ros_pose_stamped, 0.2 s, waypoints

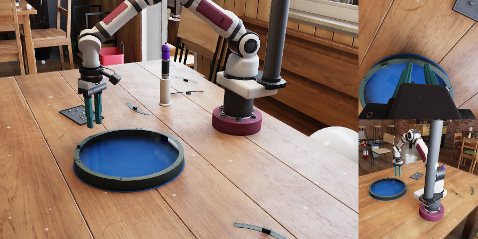R 481 -69 75, 1 -1 -100, -86 -52 0, 25. Camera 787 1018 585, -44 -80 -41, -88 47 3
pose: {position: {x: 0.4811, y: -0.0692, z: 0.0753}, orientation: {x: 0.871, y: -0.491, z: 0.005, w: 0.002}}
gripper: {position: 0.0250}

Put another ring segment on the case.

pose: {position: {x: 0.4534, y: -0.0965, z: 0.0733}, orientation: {x: 0.810, y: -0.587, z: 0.001, w: 0.004}}
gripper: {position: 0.0300}
